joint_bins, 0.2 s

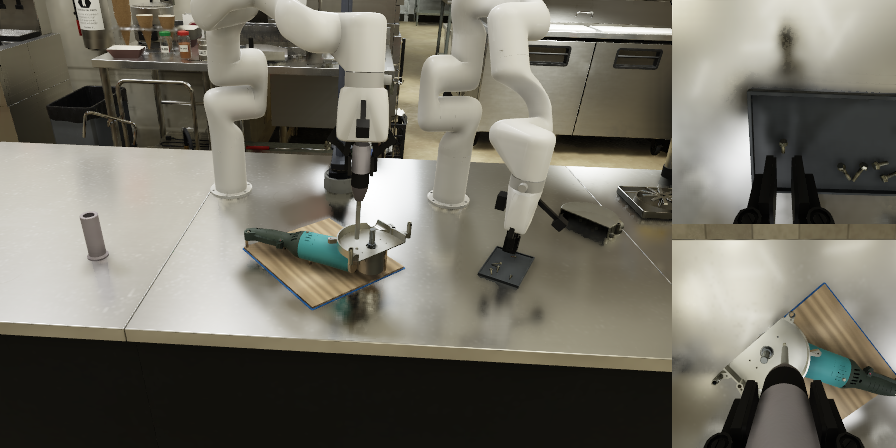R joints 26 16 21 91 -14 67 50, 499 57 285, 18 1 -98, 0 -100 -1, 38. L joints -13 -4 -7 157 1 28 42, 371 437 45, -1 -2 -100, 89 -46 0, 11. Camera 1468 48 674, -88 -3 -48, -5 100 3

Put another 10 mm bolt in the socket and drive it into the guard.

128 128 128 128 128 128 128 0 128 130 129 131 125 120 129 33
